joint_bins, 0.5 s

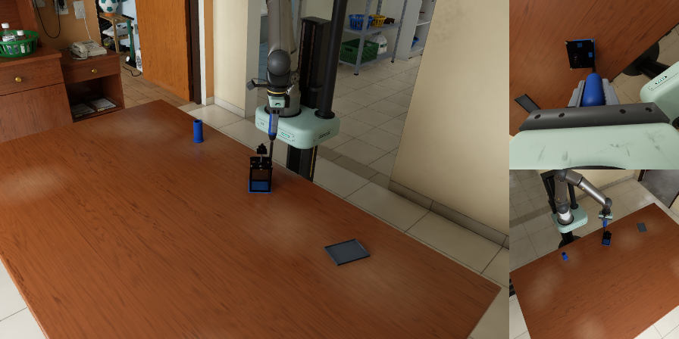R joints 0 12 43 119 -12 52 -90, 361 248 228, 1 -1 -100, -65 -76 0, 31. Torso joints 486. Base. Camera 1305 1117 848, -60 -60 -53, -73 69 4

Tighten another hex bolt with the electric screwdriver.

129 126 129 127 130 131 126 49 128 128 128 128
